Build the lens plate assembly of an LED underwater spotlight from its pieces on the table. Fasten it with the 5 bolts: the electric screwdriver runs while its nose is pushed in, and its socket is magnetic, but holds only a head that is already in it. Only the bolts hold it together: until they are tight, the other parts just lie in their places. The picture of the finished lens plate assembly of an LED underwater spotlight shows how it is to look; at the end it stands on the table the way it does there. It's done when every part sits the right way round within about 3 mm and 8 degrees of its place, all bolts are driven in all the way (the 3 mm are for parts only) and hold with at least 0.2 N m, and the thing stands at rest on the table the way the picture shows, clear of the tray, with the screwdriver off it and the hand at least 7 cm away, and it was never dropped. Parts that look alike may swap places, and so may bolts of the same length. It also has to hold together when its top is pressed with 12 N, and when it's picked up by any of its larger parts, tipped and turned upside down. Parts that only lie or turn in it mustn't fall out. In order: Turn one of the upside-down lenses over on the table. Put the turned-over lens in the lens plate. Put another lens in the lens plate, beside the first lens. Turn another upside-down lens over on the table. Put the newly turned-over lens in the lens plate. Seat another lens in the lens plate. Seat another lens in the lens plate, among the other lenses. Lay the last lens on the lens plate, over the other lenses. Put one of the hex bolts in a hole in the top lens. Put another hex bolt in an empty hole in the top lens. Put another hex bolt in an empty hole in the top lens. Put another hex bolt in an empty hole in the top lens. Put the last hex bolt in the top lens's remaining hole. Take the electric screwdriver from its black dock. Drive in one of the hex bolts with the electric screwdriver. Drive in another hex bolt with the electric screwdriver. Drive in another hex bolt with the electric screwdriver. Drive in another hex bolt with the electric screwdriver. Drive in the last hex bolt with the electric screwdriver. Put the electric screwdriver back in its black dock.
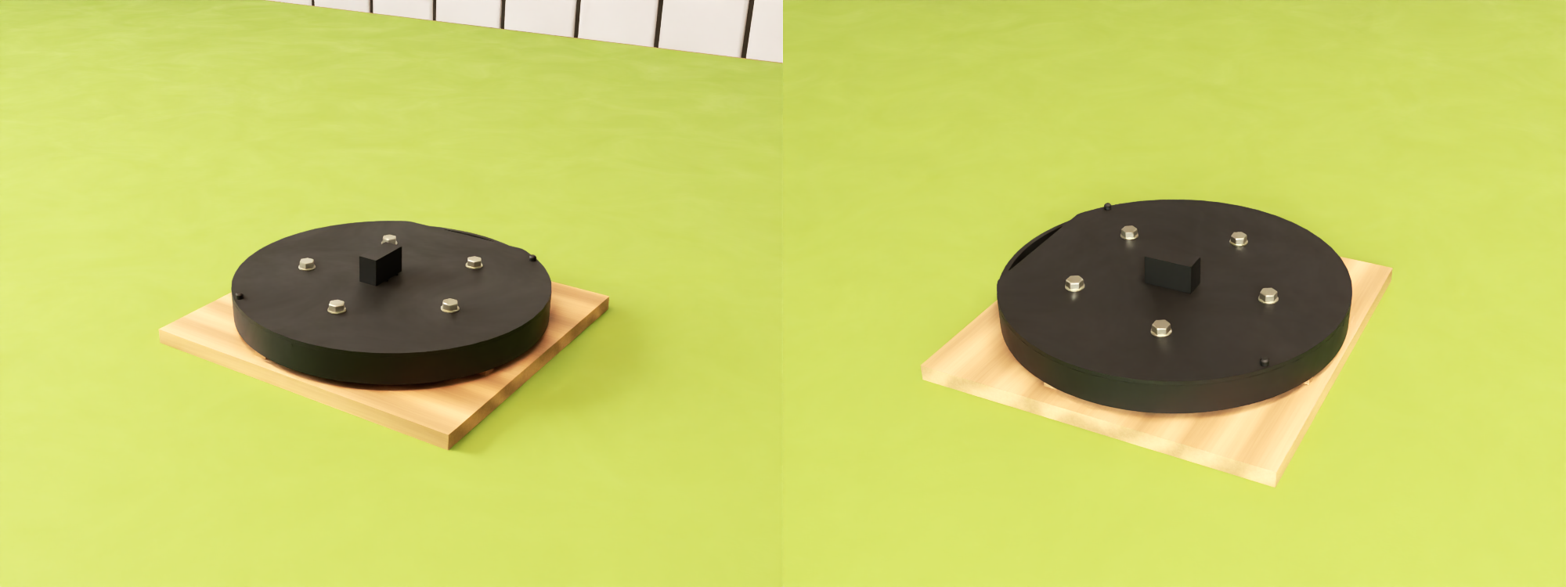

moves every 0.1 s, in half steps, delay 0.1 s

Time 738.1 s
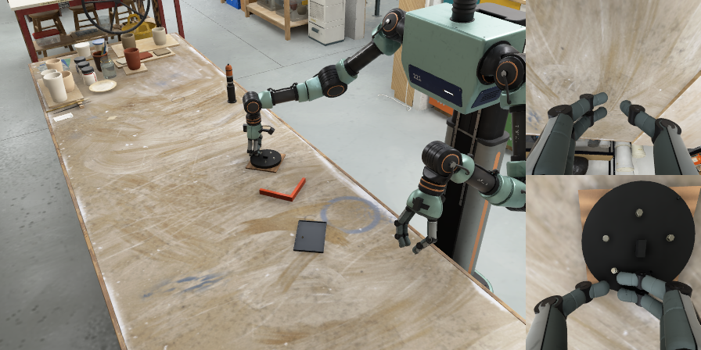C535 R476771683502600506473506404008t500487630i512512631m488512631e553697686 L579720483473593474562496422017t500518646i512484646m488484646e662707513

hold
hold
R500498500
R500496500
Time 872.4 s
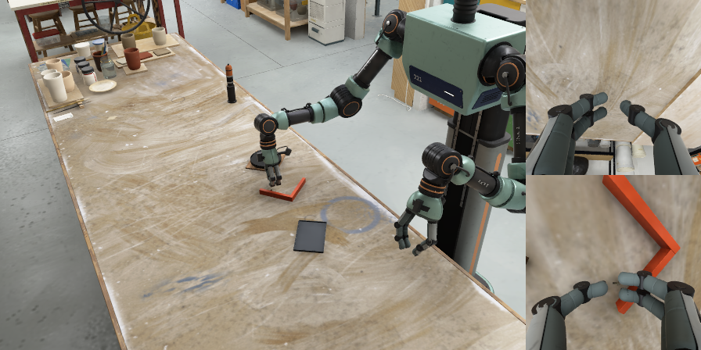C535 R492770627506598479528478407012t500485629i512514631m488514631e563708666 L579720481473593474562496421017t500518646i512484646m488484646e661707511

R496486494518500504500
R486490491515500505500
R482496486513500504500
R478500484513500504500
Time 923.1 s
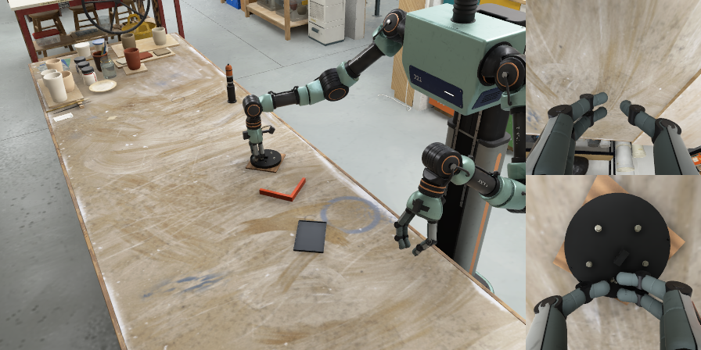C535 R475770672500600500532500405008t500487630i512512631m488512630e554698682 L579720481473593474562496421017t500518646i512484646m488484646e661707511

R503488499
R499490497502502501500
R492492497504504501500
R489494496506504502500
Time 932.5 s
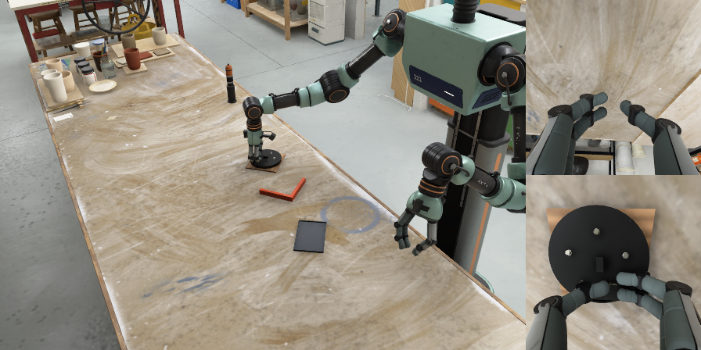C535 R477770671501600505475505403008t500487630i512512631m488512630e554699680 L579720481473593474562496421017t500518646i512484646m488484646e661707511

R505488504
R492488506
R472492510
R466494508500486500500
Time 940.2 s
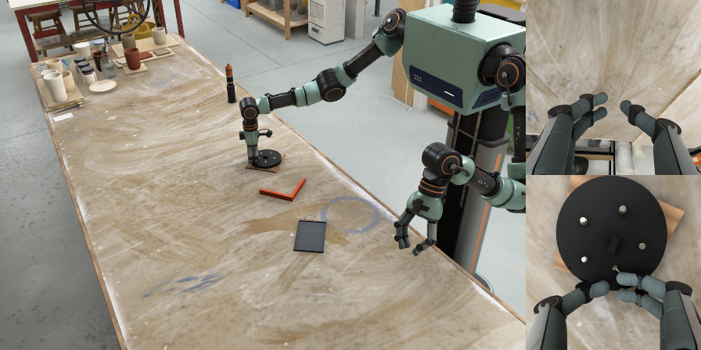C535 R472771672499600506509506401008t500487630i512512630m488512630e550697677 L579720481473593474562496421017t500518646i512484646m488484646e661707511

hold
hold
hold
R501498498
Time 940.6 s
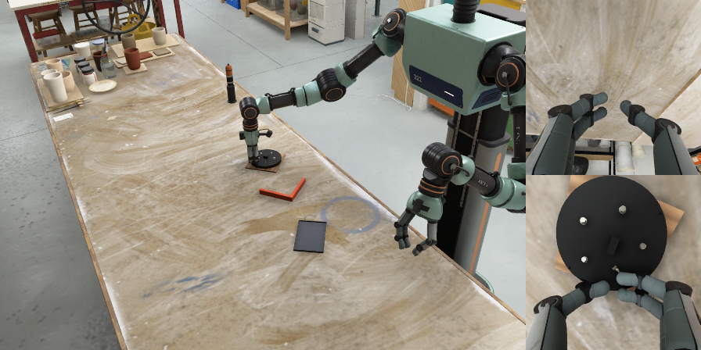C535 R472771672499600506509506401008t500487630i512512630m488512630e551697677 L579720481473593474562496421017t500518646i512484646m488484646e661707511

hold
hold
hold
hold
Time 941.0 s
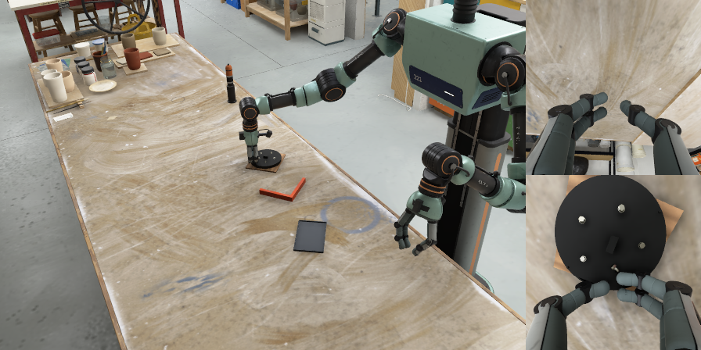C535 R472771671499600506509506401008t500487630i512512630m488512630e550696677 L579720481473593474562496421017t500518646i512484646m488484646e661707511

hold
R502496501
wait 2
R502496501
R501494498
R499492497
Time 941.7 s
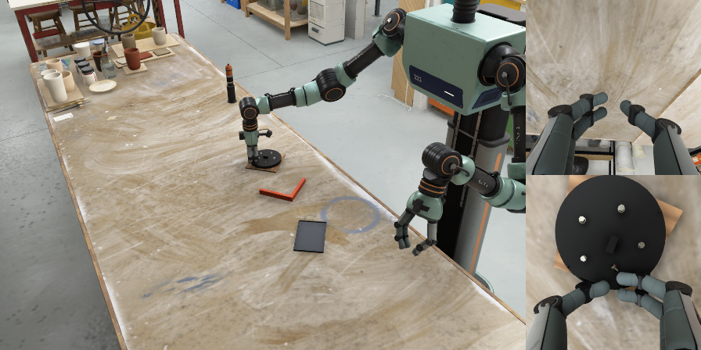C535 R472770671499600506509506401008t500487630i512512630m488512630e550696677 L579720481473593474562496421017t500518646i512484646m488484646e661707511

R501488498
R502488501
R503488503
R504490501
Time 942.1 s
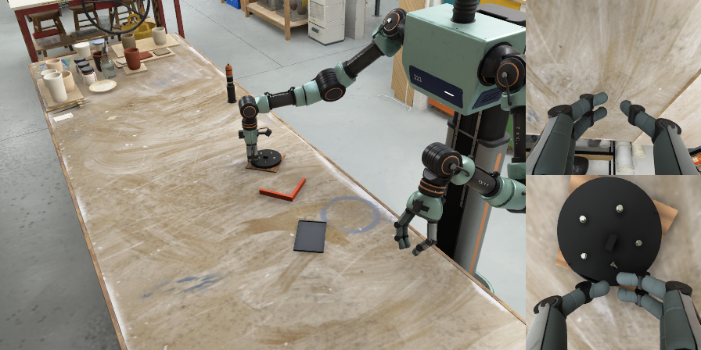C535 R472769671499600506509506401008t500487630i512512630m488512630e550696677 L579720481473593474562496421017t500518646i512484646m488484646e661707511

hold
hold
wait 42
R502498501500502500500
R506498502500516500500
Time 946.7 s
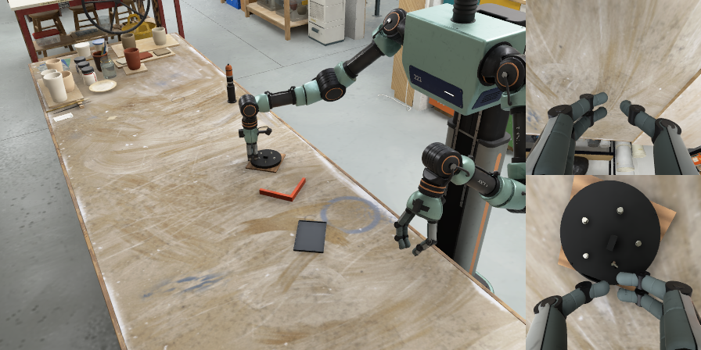C535 R472768671499600506509506401008t500487630i512512630m488512630e550696677 L579720481473593474562496421017t500518646i512484646m488484646e661707511

R512496502500534500500
R518496504500548500500
R520496504500552500500
R522500505498552499500
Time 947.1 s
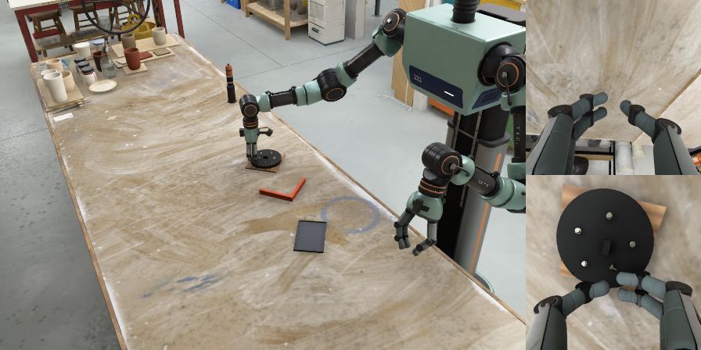C535 R473767671500600506489506401008t500487630i512512630m488512630e551697678 L579720481473593474562496421017t500518646i512484646m488484646e661707511

R518498504497550501500
R514502502500536500500
R506508502500516500500
R503510499
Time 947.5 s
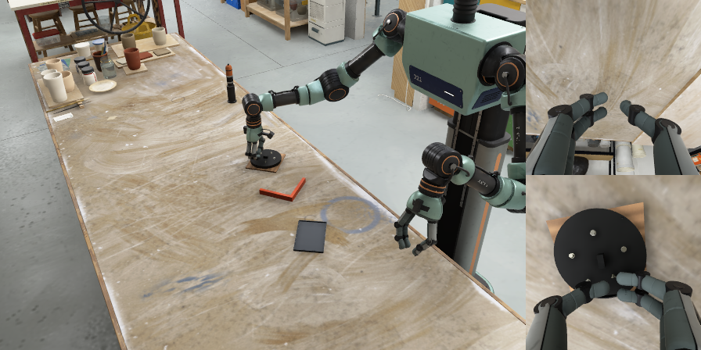C535 R477768672502600505457505410008t500487630i512512630m488512630e554699681 L579720481473593474562496421017t500518646i512484646m488484646e661707511

R502508501
R499504502
R498500506
R498498506
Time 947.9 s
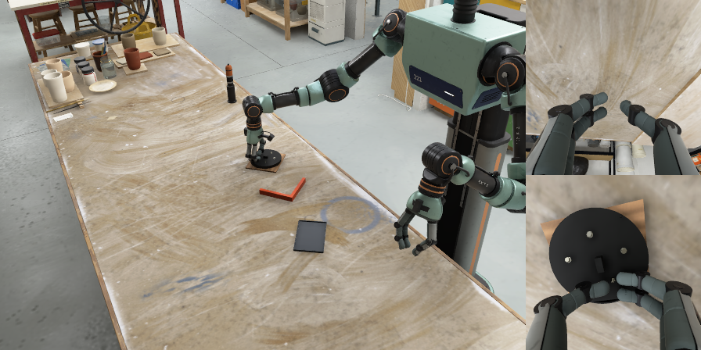C535 R477770672502600505455505411008t500487630i512512630m488512630e554699680 L579720481473593474562496421017t500518646i512484646m488484646e661707511

R499498504
hold
R503496499
R505494497
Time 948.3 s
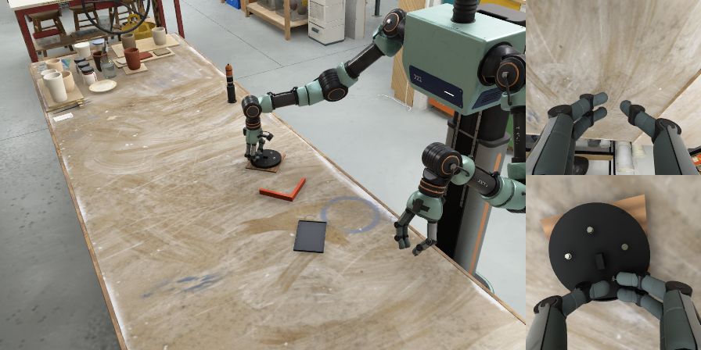C535 R476770673502600505455505411008t500487630i512512630m488512630e553698680 L579720481473593474562496421017t500518646i512484646m488484646e661707511

R504492499
R508490496
R513490494
R513496494
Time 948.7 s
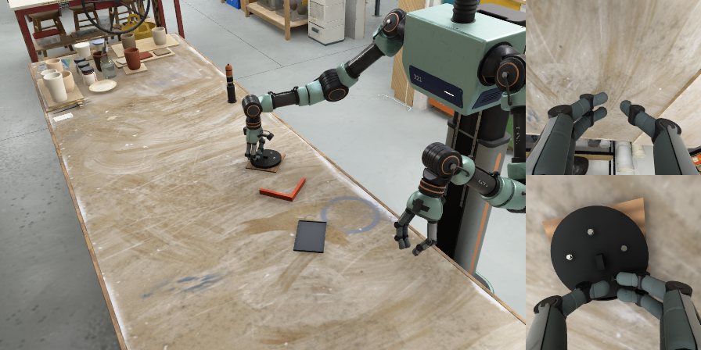C535 R477769672502600505455505411008t500487630i512512630m488512630e554699681 L579720481473593474562496421017t500518646i512484646m488484646e661707511

R507506498
R503508497
R497502495
hold
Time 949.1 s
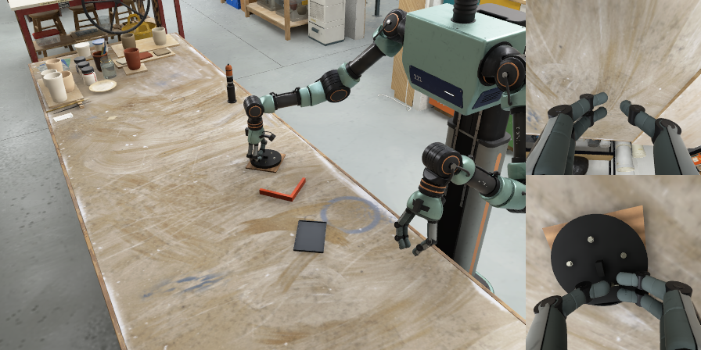C535 R478770671502600505455505411008t500487630i512512630m488512630e555700681 L579720481473593474562496421017t500518646i512484646m488484646e661707511

R499498497
R502498501
R503496503
R505492504
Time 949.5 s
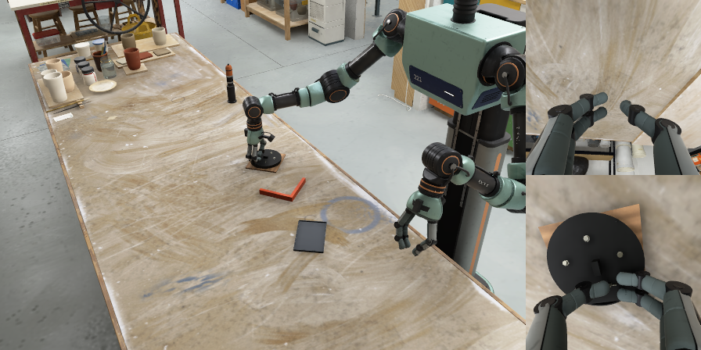C535 R477770671502600505455505411008t500487630i512512630m488512630e554699680 L579720481473593474562496421017t500518646i512484646m488484646e661707511

R505488504
R491488510
R471490518
R470494515500484500500
